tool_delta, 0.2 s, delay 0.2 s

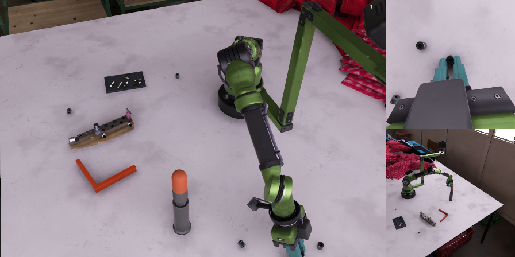R 246 841 427, 33 93 -18, -48 0 -87, 14. Camera 858, -1 70 71, 100 1 0

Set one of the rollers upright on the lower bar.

R504499491500500500497
